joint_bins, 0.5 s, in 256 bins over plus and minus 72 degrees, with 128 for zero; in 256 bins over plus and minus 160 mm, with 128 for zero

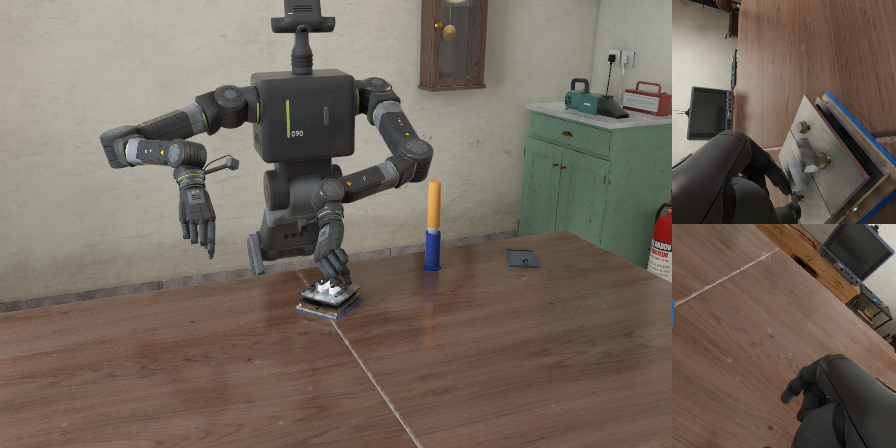R joints 53 71 -51 107 59 -63 35, 500 -368 151, 0 1 -100, 100 2 0, 30, tips 16 16 124, 15 78 125, 6 44 74, -10 40 66, -22 39 59. L joints 69 3 -89 74 19 -65 25, 583 -71 56, 45 40 -80, -66 75 1, 1, tips 15 -35 124, 16 -59 125, 6 -44 68, -10 -42 60, -22 -40 55. Torso joints 278. Base. Camera 1864 -495 671, -90 29 -33, 31 95 -2

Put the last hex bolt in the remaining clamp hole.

128 128 128 128 128 128 128 81 128 128 128 128 128 128 128 128 128 128 128 128 128 128 128 128 128 128 128 128 128 128 13 128 130 128 128 127 128 128 128 130 128 129 131 128 128 130 128 128 128 128
